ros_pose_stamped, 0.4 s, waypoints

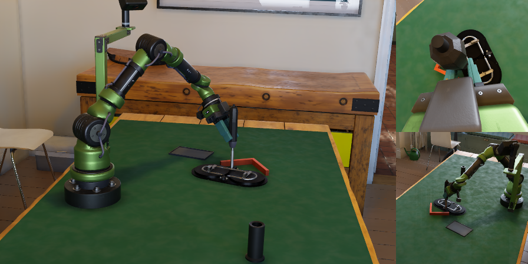R 396 318 886, 55 -35 -76, -53 -85 1, 28. Camera 495 -1532 1449, -11 95 -29, 99 12 3
pose: {position: {x: 0.3955, y: 0.3182, z: 0.8858}, orientation: {x: 0.902, y: -0.259, z: 0.332, w: 0.098}}
gripper: {position: 0.0277}

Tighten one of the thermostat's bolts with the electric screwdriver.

pose: {position: {x: 0.3938, y: 0.3159, z: 0.8838}, orientation: {x: 0.903, y: -0.260, z: 0.330, w: 0.096}}
gripper: {position: 0.0000}
